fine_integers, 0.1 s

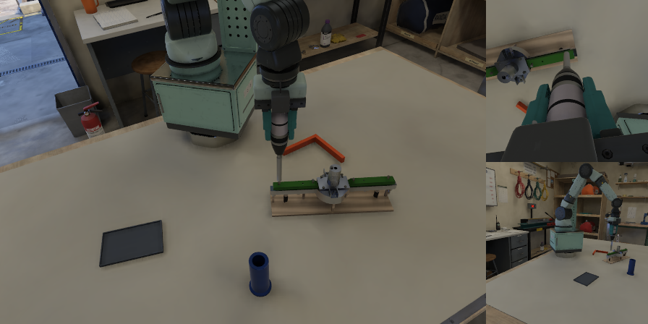R 272 293 250, 0 1 -100, 29 -96 -1, 37. Camera 799 422 670, -68 -28 -68, -32 94 -7
27207,29263,24987,-31020,-4617,9,3660

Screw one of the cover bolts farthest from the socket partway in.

26304,29080,24787,-30999,-5019,25,2660
